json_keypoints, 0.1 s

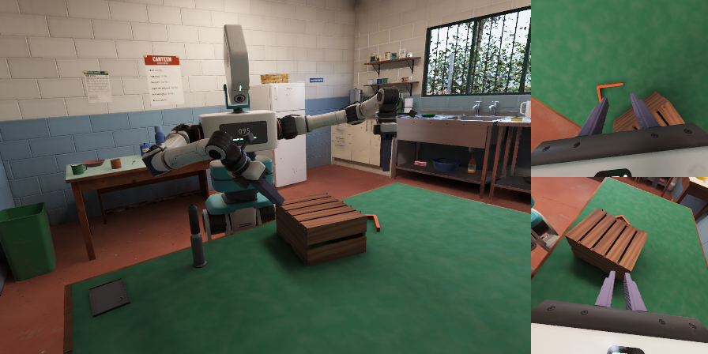R 545 -14 240, -15 65 -74, 93 34 11, 21. L 459 460 268, 0 0 -100, 87 -50 0, 53. Base. Camera 1371 -314 555, -92 30 -26, 32 95 -5
{"right": {"points": [563.5, -92.1, 329.7, 526.2, -21.1, 238.1, 564.4, -7.0, 242.7]}, "left": {"points": [459.3, 460.4, 388.2, 490.8, 442.0, 268.3, 428.0, 478.5, 268.2]}, "base": [0.0, 0.0, 0.000]}

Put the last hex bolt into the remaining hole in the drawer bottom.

{"right": {"points": [569.0, -138.7, 329.3, 531.4, -76.0, 231.7, 572.0, -59.8, 236.4]}, "left": {"points": [459.3, 460.2, 388.6, 490.8, 442.0, 268.6, 427.9, 478.4, 268.6]}}
